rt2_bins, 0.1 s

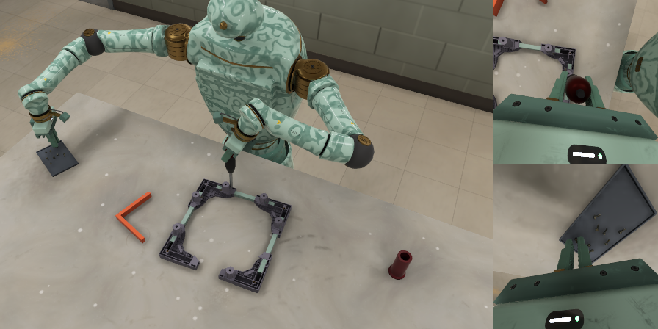R 519 -559 29, 0 1 -100, 87 49 0, 9. L 422 102 183, 0 -43 -90, -100 0 0, 32. Base. Camera 1201 548 1134, -60 -30 -74, -44 90 0

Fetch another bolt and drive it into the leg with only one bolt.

0 128 128 128 128 128 128 233 128 128 128 128 128 128 205 128 128 128
